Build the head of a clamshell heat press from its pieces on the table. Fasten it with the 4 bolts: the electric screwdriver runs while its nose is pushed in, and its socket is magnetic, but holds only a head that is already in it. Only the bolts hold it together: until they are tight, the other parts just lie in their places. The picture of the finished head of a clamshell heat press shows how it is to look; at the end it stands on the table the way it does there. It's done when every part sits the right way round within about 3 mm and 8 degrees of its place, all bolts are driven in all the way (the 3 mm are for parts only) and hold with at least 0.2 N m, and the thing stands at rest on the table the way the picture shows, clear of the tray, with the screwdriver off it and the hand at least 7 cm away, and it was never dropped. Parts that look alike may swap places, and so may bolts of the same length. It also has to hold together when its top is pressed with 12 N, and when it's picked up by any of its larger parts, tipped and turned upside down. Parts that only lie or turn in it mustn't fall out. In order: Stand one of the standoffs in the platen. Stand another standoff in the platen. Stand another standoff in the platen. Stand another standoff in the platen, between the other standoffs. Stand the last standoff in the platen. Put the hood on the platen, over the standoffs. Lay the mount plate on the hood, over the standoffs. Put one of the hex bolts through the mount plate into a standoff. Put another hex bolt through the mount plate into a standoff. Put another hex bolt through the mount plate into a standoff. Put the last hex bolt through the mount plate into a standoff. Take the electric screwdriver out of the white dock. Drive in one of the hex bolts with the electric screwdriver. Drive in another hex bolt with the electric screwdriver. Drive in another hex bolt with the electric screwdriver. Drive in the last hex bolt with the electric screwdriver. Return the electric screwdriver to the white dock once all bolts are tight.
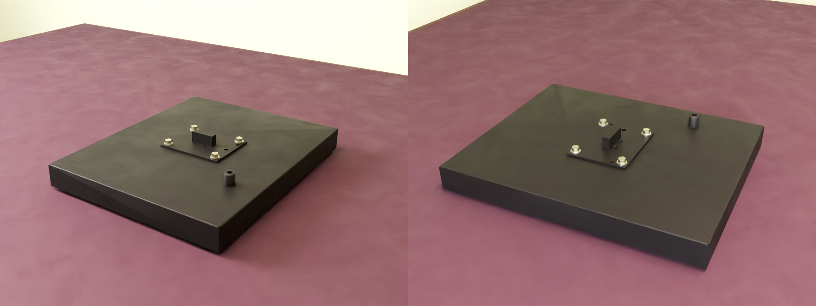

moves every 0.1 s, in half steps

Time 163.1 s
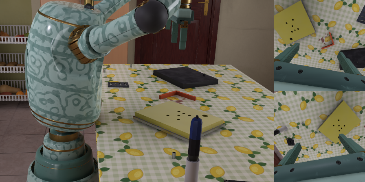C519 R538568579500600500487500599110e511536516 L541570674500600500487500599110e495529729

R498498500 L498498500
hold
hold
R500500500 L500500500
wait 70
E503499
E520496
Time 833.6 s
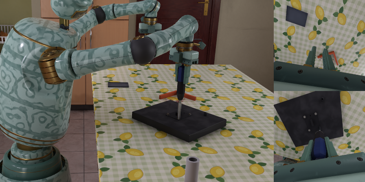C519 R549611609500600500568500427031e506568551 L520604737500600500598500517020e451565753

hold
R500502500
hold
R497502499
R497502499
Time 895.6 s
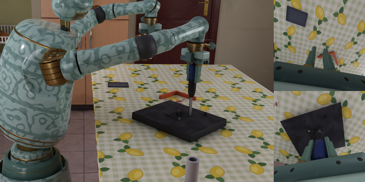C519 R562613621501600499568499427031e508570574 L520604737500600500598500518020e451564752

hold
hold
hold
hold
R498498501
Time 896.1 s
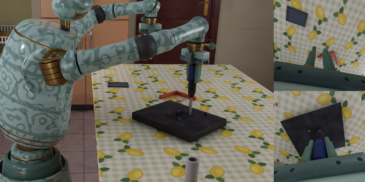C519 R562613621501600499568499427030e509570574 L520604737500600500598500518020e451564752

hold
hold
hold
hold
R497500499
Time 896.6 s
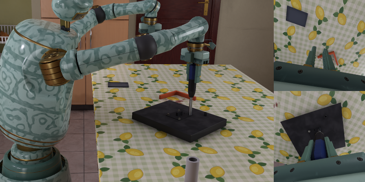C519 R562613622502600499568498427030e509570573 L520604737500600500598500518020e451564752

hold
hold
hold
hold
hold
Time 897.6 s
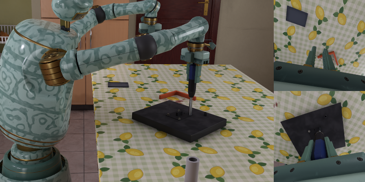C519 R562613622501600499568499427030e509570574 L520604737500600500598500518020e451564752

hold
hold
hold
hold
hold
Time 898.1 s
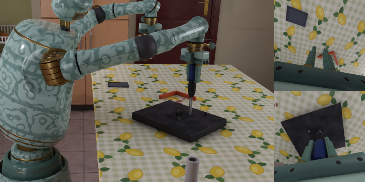C519 R562613622501600499568498427030e509570573 L520604737500600500598500518020e451564752

hold
hold
hold
hold
hold
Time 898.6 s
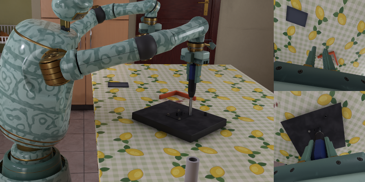C519 R562613621501600499568499427030e509570574 L520604737500600500598500518020e451564752

hold
hold
hold
hold
hold
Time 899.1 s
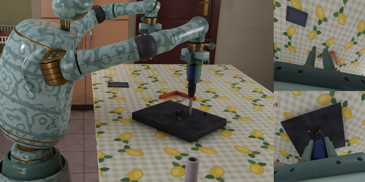C519 R562613622501600499568498427031e509570574 L520604737500600500598500518020e451564752

hold
hold
hold
hold
hold
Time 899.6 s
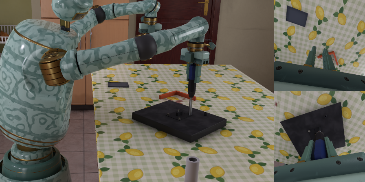C519 R562613621501600499568499427031e508570574 L520604737500600500598500518020e451564752

R498502501
hold
hold
hold
hold
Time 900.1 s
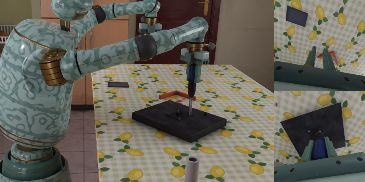C519 R562614622501600499568498427031e509570573 L520604737500600500598500518020e451564752

R498504501
R498502501
hold
hold
hold
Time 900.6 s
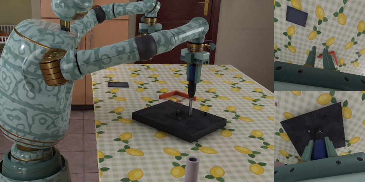C519 R562614621501600499568499427031e509570574 L520604737500600500598500518020e451564752

R498502501
hold
hold
hold
hold
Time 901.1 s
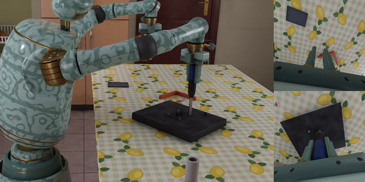C519 R562614621501600499568499427030e509570573 L520604737500600500598500518020e451564752

hold
R497504499
R498502501
hold
hold
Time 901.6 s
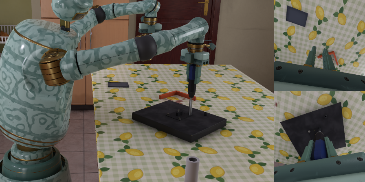C519 R562614622501600499568499427030e509570573 L520604737500600500598500518020e451564752

R497502499
hold
R498504501
R498502501
hold
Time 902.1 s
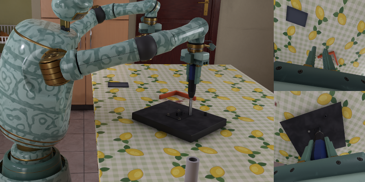C519 R562614621501600499568499427031e509570573 L520604737500600500598500518020e451564752

R498504501
R498502501
hold
R499502503
hold
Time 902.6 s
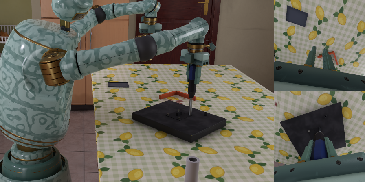C519 R562614621501600499568499427030e509570573 L520604737500600500598500518020e451564752

hold
R498502501
hold
hold
hold
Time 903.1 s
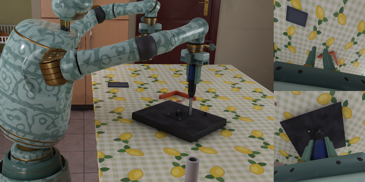C519 R562614621500600499569499427030e509570574 L520604737500600500598500518020e451564752

hold
hold
hold
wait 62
R500502500
hold
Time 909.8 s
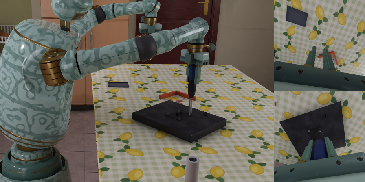C519 R562614621500600499568499427031e509570573 L520604737500600500598500518020e451564752

R500504500
hold
hold
hold
hold
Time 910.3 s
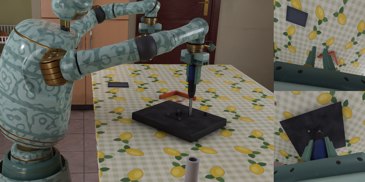C519 R562615621500600499568499427031e509570573 L520604737500600500598500518020e451564752

R500504500
hold
hold
hold
R498506501
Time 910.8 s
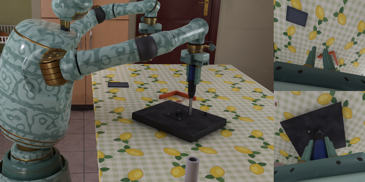C519 R562615621501600500568499427030e509571573 L520604737500600500598500518020e451564752

hold
R499504498
hold
hold
hold
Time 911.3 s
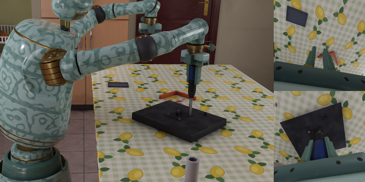C519 R562615621501600500568499427031e509571572 L520604737500600500598500518020e451564752

hold
R497506499
R499504498
R497504499
hold
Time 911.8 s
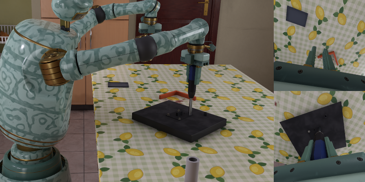C519 R562615621501600499568499427031e509571573 L520604737500600500598500518020e451564752

hold
R499504498
hold
hold
hold
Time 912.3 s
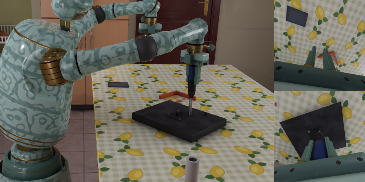C519 R562615621502600499568498427030e509571572 L520604737500600500598500518020e451564752

R499506498
R499504498
hold
hold
hold
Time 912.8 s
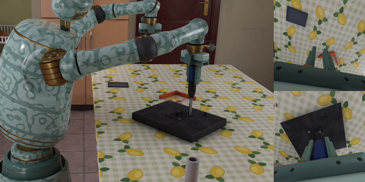C519 R562615621502600500568499427031e509571572 L520604737500600500598500518020e451564752

hold
hold
hold
hold
hold
